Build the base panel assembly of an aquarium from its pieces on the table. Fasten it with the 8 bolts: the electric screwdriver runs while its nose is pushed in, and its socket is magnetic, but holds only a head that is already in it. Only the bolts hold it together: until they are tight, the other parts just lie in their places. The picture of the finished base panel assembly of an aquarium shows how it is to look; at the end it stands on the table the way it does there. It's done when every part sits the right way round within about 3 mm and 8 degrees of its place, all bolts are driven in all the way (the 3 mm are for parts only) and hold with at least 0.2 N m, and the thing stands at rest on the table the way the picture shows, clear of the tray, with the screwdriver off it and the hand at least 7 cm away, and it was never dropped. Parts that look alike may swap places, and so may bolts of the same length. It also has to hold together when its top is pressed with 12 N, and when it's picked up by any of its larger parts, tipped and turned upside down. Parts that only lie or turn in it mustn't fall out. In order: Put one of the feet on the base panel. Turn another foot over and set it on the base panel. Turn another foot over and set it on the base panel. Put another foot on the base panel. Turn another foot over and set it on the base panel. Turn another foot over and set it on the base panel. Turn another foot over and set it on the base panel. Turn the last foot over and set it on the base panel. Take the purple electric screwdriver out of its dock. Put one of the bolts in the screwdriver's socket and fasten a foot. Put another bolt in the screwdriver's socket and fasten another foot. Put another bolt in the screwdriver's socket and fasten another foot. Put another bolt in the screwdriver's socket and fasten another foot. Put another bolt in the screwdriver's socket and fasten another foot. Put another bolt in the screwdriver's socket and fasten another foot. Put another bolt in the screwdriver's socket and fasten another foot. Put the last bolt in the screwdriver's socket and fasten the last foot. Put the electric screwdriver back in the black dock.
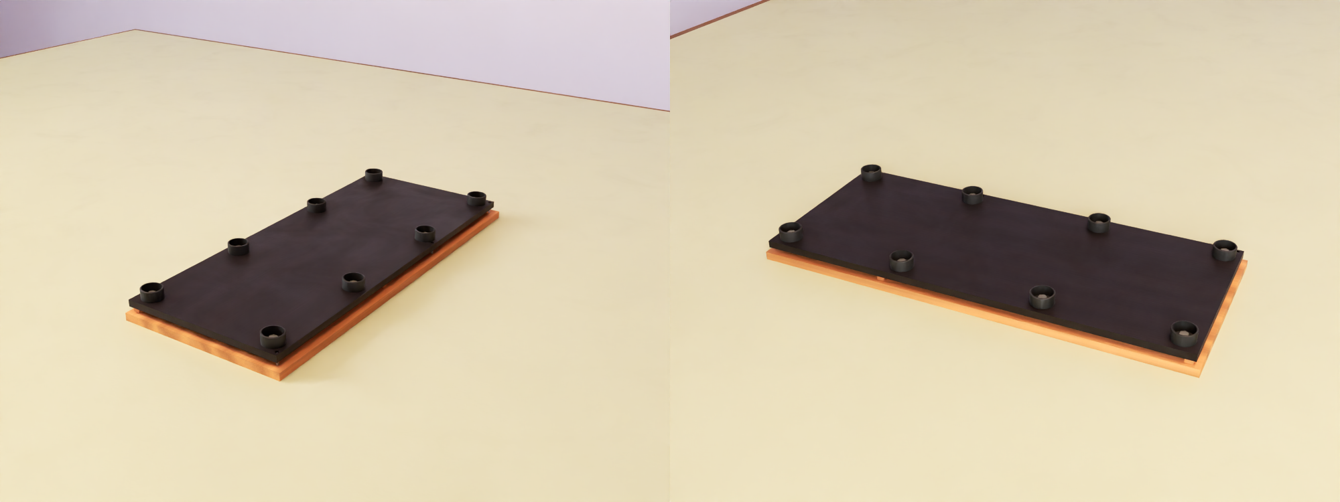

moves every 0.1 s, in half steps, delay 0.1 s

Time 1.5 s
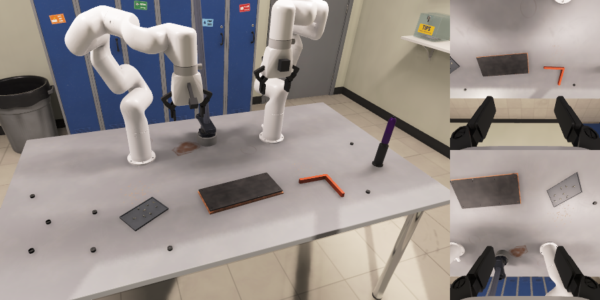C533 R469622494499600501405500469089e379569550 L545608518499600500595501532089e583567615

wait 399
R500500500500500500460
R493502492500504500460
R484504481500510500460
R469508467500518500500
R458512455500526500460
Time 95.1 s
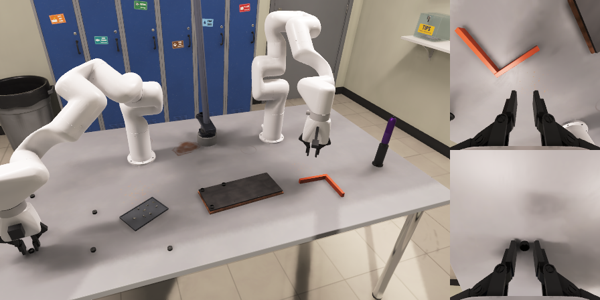C533 R349699417501600501591499541028e412595490 L593676523501600499404501528026e562564611

R500506500
hold
R500498500500502500482
R500500500
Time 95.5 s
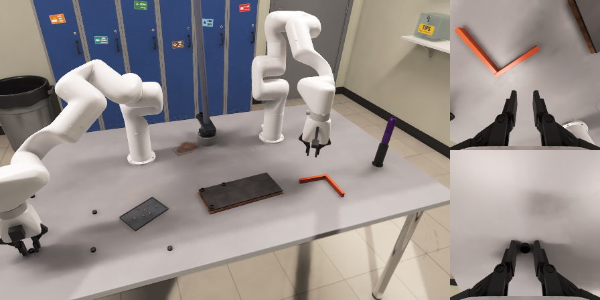C533 R348700417501600501591499541028e412596490 L593676523501600499404501528026e562564611

hold
hold
hold
hold
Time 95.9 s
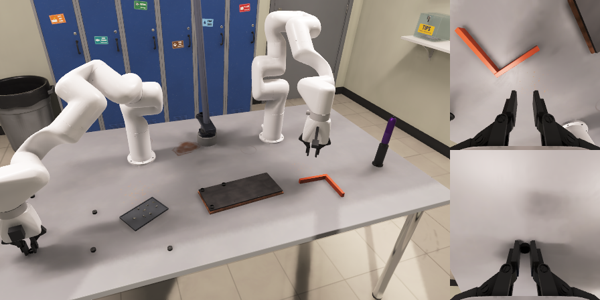C533 R348700417501600501592499540016e412596490 L593676523501600499404501528026e562564611

hold
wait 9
R500498500
R500494500
R503486501
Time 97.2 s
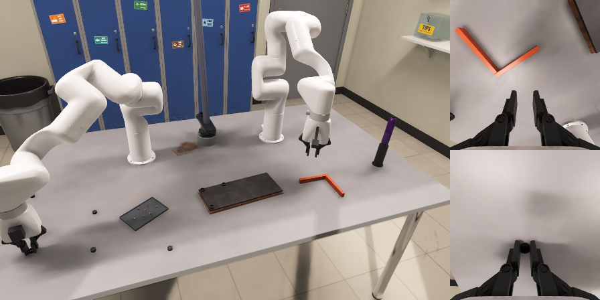C533 R349700417501600501591499540016e412596490 L593676523501600499404501528026e562564611

R515480505500496500500
R529476511500494500500
R552478518500490500500
R572482528500486500500e541462539
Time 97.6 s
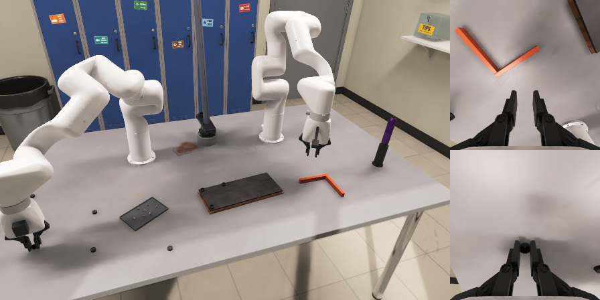C533 R353696418501600500590499543016e413593492 L593676523501600499404501528026e562564611

R593488532500482500500
R599494535501482502500
R597498539501482502500
R602498540502482499500
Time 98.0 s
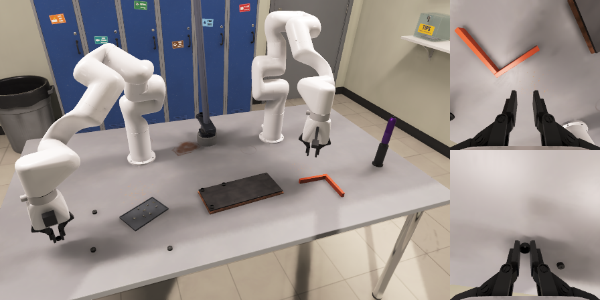C533 R371694425500600500584500554016e421584502 L593676523501600499404501528026e562564611

R603496537502482499500e525468555
R600494537500482500500
R602496536500480500500
R599496535500480500500
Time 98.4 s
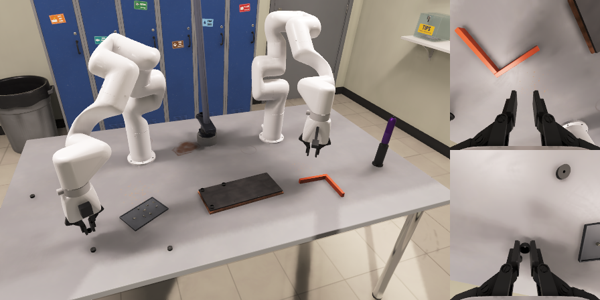C533 R393693433500600500576500564016e426577514 L593676523501600499404501528026e562564611

R602498536502480499500e510482545
R602498536502482499500
R597498536501482502500
R599496535500482500500
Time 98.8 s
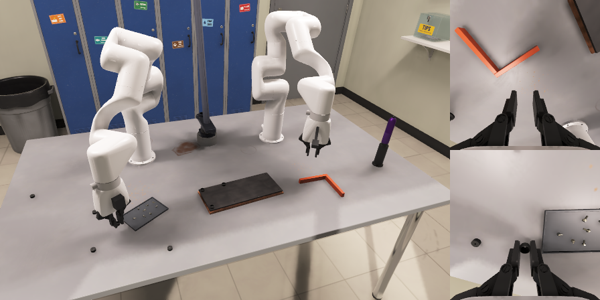C533 R413692440500600500567499574016e428572524 L593676523501600499404501528026e562564611

R605498536500480500500
R599496535500482500500
R603496537502480499500
R603496537502480499500e509496523
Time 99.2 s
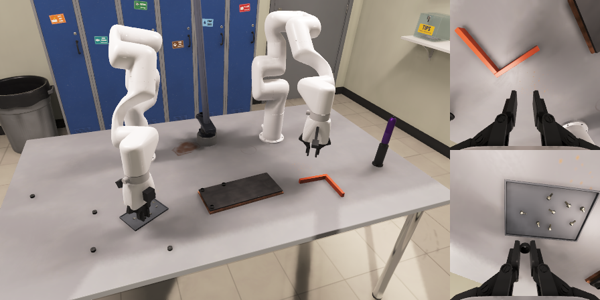C533 R434692447500600500556500583016e427570531 L593676523501600499404501528026e562564611

R603496537500482500500
R599494535500482500500
R602494536500480500500
R603496537500480500500
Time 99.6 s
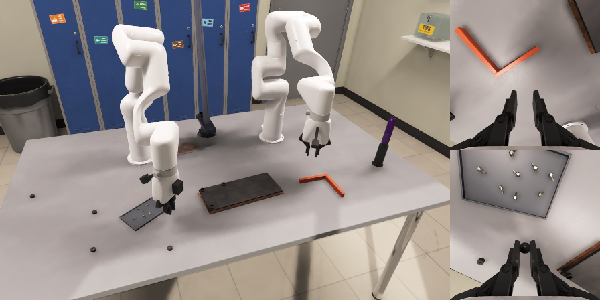C533 R455691454500600501544499590016e429569535 L593676523501600499404501528026e562564611

R601498538500482500500
R600496537500482500500e531510514
R600496537500480500500
R601496538500480500500
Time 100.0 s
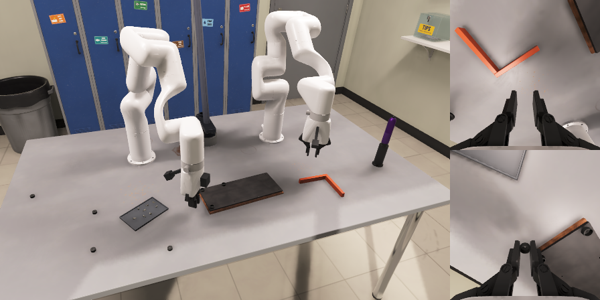C533 R477690462500600501531499595016e434570538 L593676523501600499404501528026e562564611

R602496536499482498500
R603496537502482499500
R596502534500482500500
R587506530500484500500e543524510
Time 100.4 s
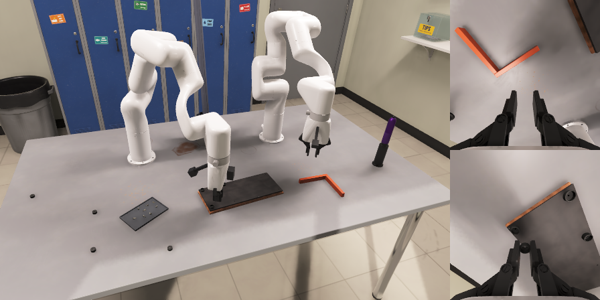C533 R498689470500600501518499598016e441573540 L593676523501600499404501528026e562564611

R568516525500488500500
R549520516499490498500
R522524506
R508520502
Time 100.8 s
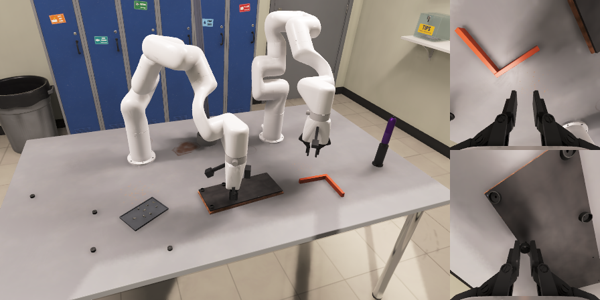C533 R510693474499600500510500600016e449578541 L593676523501600499404501528026e562564611

R502512499
hold
hold
hold
hold
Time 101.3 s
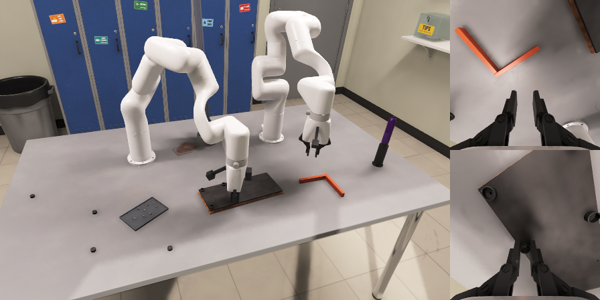C533 R511695474500600500510500600016e450579540 L593676523501600499404501528026e562564611

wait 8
R500502500
R500506500
R500508500
R500508500500500500515
R500506500500500500508
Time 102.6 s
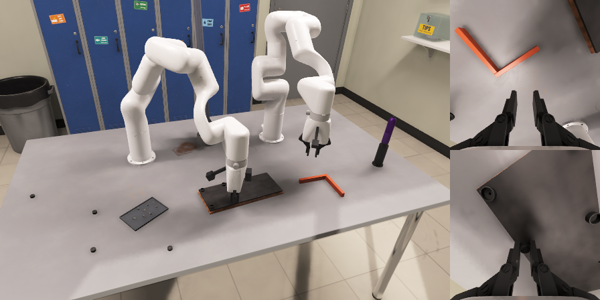C533 R511696474500600500510500600016e451579540 L593676523501600499404501528026e562564611

hold
hold
hold
hold
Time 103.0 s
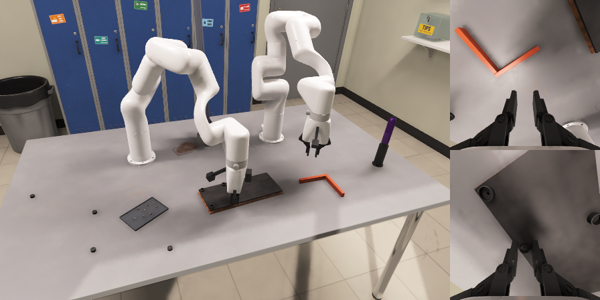C533 R511697474500600500510500600024e451580540 L593676523501600499404501528026e562564611

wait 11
R500496500
R499490498
R493482492500502500504
R484476484500506500500
R468478470498510497500
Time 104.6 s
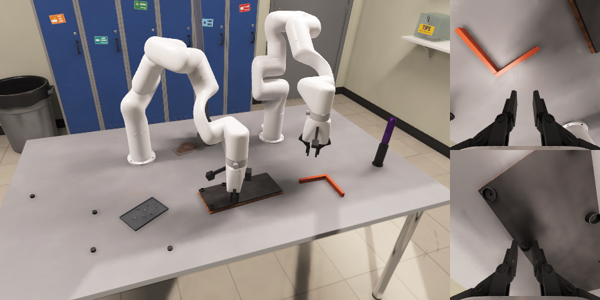C533 R511695474500600500510500599024e450579540 L593676523501600499404501528026e562564611

R448486451497514495500
R430492436497518495500
R426496429498518492500e483492482
R423500427497520490500
